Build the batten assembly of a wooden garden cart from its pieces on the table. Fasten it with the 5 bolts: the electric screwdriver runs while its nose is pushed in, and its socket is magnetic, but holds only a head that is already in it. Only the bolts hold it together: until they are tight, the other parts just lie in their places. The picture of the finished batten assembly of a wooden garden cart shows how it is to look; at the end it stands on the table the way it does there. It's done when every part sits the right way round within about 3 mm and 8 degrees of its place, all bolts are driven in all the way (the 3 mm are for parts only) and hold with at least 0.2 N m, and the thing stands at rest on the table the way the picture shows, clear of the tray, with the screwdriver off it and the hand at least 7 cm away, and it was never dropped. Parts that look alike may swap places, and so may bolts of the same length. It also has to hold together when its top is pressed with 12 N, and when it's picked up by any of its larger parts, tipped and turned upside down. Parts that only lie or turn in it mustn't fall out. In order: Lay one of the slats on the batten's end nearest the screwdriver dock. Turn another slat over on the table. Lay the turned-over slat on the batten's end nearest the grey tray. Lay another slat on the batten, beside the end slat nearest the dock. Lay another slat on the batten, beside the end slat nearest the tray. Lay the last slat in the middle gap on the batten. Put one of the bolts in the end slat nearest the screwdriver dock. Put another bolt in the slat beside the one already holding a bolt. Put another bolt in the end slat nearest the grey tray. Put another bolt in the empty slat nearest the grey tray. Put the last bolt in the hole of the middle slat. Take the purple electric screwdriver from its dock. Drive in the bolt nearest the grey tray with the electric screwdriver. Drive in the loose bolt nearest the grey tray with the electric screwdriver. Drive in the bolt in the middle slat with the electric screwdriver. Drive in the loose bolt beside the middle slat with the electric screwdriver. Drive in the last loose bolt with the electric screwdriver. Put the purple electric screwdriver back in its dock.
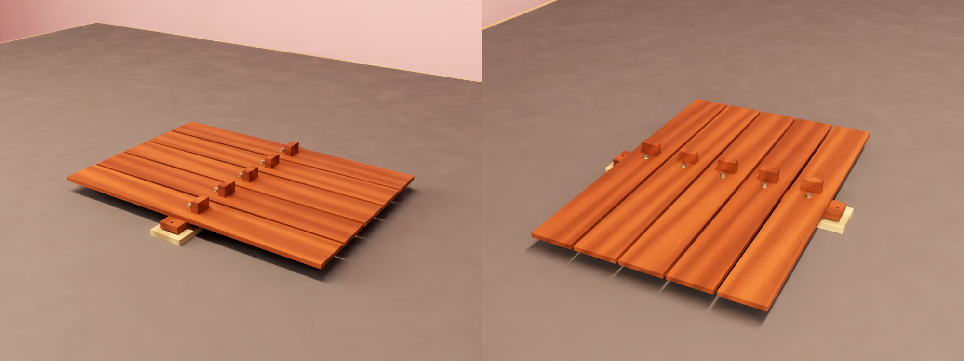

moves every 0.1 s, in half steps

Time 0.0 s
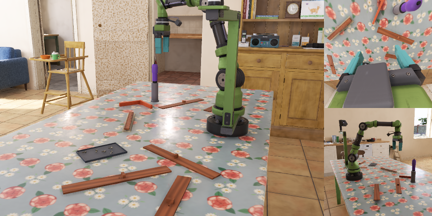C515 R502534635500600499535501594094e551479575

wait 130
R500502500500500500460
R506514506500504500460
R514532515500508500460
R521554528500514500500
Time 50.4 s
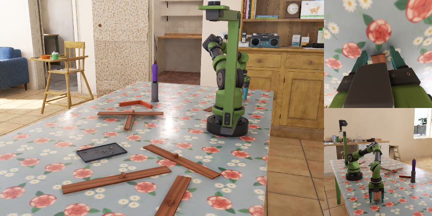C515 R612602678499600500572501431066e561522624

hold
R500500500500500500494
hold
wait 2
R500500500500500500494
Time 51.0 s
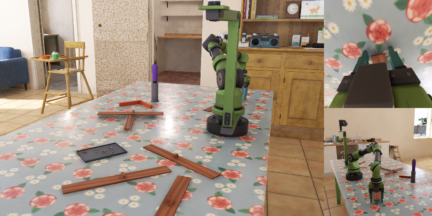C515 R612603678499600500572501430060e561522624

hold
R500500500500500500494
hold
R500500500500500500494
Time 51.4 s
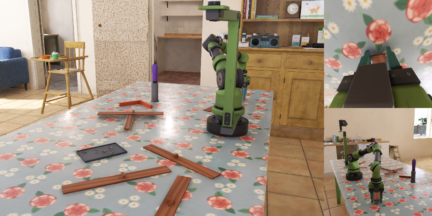C515 R612603678499600500572501430048e561522624

hold
R500500500500500500494
hold
hold
hold
R500500500500500500494
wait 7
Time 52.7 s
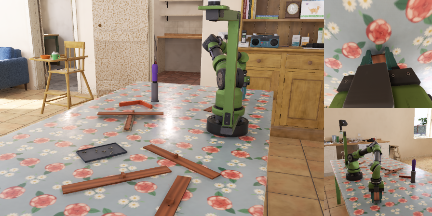C515 R612603678499600500572501430040e561522624

Re508490496
Re514482494
R500488500
R500470500501498498500
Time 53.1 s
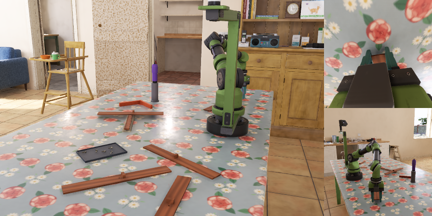C515 R612601678499600500572501431040e563519623

R493448502506498495500
R483434501509496490500
R476420503515494486500
R473408504518492483500
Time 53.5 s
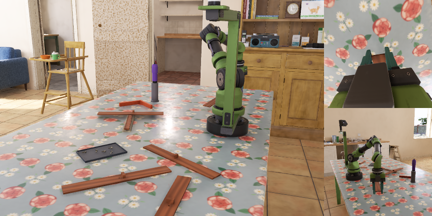C515 R608586679507599510575501433040e557510617

R469398505523492480500
R465396504526490479500
R461396504528488477500
R456398505531488476500
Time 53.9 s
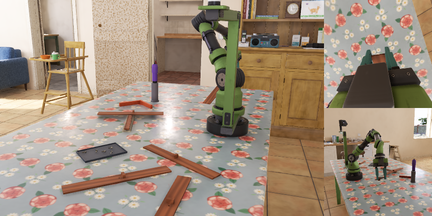C515 R600564680522593531580501440040e545497602

R450398505533488475500
R448396504536486474500e448466408
R446396506540486473500
R443396507544486474500
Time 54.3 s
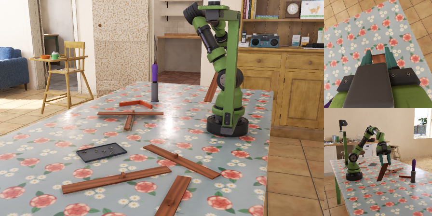C515 R589542681534574558586501448040e535489582

R436400511548482473500
R428404515553480471500
R427418512558480470500
R431436505561482473500
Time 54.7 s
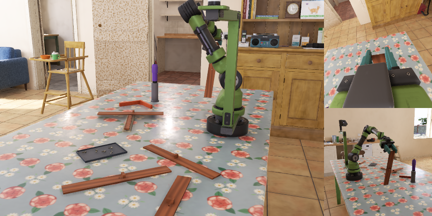C515 R575523683536538585592501461040e528487564

R434460502560482477500e506490460
R434486504557482478500e487508496
R432506508557482480500e451538528
R435526507554482483500
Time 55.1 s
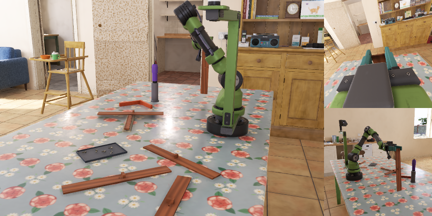C515 R561521684527494596596501473040e524489561

R442538505549484486500
R455544504539488489500
R467544504528490492500
R482536503514494496500
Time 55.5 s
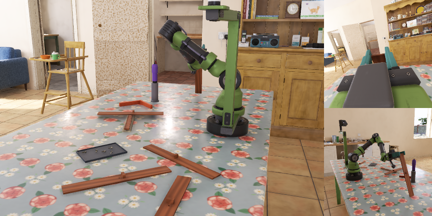C515 R553530685518468593598500481040e509507573

R495530496503498499500
R495526482489500503500
R491528463473500506500
R488538446458500508500
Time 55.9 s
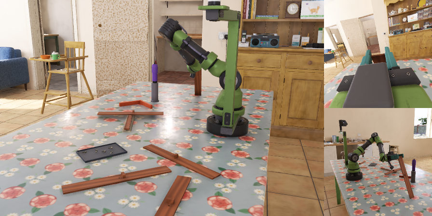C515 R551535681518476595598500481040e509505570

R488548433448500511500
R486560426438500512500
R483570423431500514500
R483580423426500514500
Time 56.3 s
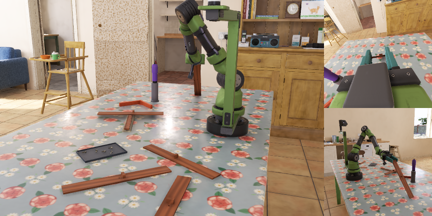C515 R548549663518526595598500481041e525488550

R482586425426500514500
R485592430426500514500
R489596436426500514500
R492598445426500514500
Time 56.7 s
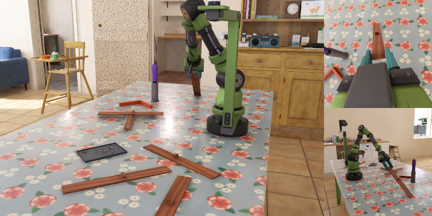C515 R545569649513571569598500482041e529485543

R492596451426500514500
R492592458428500515500
R493590464433500514504
R494586473439500512500
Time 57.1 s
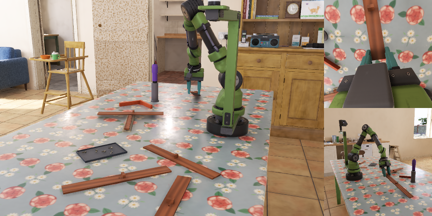C515 R543588640505596526598500482041e531485562

R497580482446500510500e478540608
R497568489462500509500
R499556491475502507500
R500542494486502504500
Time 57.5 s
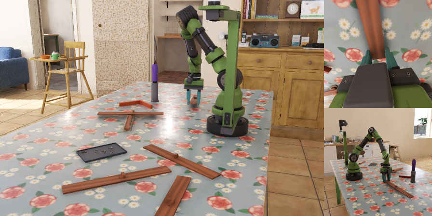C515 R543602638500600502598501482040e527492580

R501532496493500502500
R503518499
hold
R500500500498502499504
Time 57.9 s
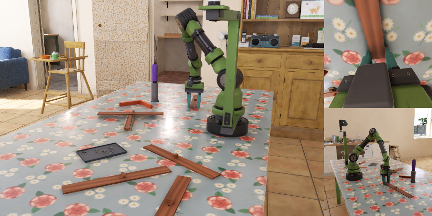C515 R543605638499600500598501482040e526494583

hold
hold
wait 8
R501500498500500500517
hold
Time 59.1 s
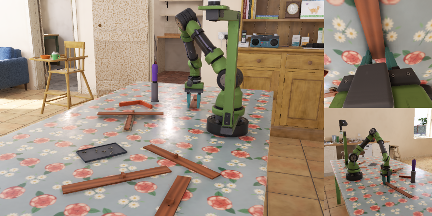C515 R543605638500600500598501482040e526495583

R500500500
hold
hold
hold
